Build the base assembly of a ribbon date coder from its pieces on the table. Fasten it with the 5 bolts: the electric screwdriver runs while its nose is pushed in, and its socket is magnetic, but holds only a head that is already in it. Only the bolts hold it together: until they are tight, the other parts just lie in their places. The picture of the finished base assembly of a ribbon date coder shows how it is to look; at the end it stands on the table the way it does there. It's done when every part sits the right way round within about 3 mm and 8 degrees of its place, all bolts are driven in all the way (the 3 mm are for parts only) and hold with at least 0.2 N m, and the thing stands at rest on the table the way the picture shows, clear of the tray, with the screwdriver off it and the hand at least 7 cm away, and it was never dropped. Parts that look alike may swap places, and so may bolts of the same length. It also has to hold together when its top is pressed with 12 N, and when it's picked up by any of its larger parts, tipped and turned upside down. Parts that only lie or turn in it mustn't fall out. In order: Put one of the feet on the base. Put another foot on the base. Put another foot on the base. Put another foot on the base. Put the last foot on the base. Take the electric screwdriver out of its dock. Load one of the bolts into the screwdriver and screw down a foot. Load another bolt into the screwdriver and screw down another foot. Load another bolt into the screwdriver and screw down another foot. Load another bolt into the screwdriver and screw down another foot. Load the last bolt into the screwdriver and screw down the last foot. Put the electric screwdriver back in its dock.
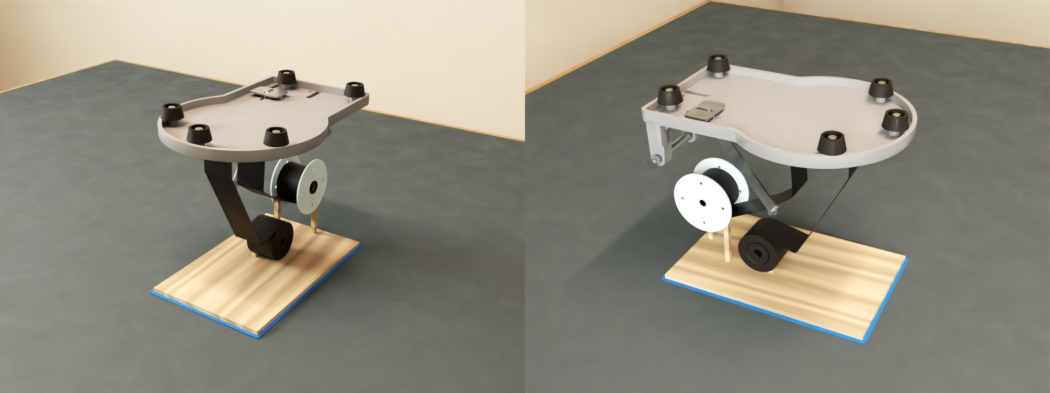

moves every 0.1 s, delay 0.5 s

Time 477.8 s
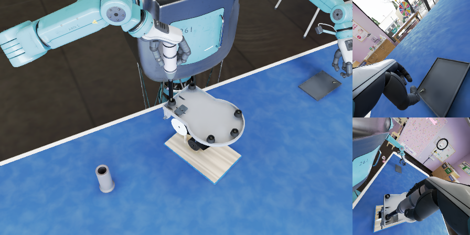C551 R494656423504600505599495510027t508527624i525568625m507571625e403639419 L655733488501600492471508595006t518468607i518438608m506457574e610678575

hold
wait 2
Rt503516496
hold
hold
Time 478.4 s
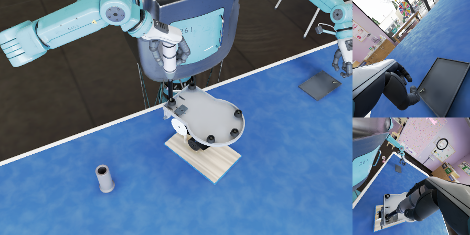C551 R493656423504600505599495509027t508527624i525568625m507571625e403639419 L655733488501600492471508595006t518468607i518438608m506457574e610678575

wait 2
R500500499
R500501499
R500502499
R501502500
R500499501
hold
